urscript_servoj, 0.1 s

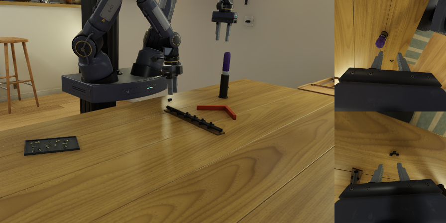R joints -37 47 11 115 137 -37 -118, 324 63 54, 9 4 -100, -35 94 1, 38. L joints -33 1 -41 98 -19 79 95, 373 340 281, -1 -1 -100, -98 -18 1, 38. Torso joints 455. Base. Camera 1264 -976 397, -65 70 -30, 72 69 5
servoj([-0.6397, 0.8122, 0.1941, 1.9988, 2.3925, -0.6425, -2.0525]) # right
rq_move(166) # right
servoj([-0.5726, 0.0219, -0.7197, 1.7022, -0.3377, 1.3825, 1.6625]) # left
rq_move(166) # left
set_torso([0.455])
set_base([0.000, 0.000, 0.0000])

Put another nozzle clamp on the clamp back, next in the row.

servoj([-0.6632, 0.8595, 0.1946, 1.9457, 2.4959, -0.7030, -2.0154]) # right
set_base([0.000, 0.000, -0.0002])
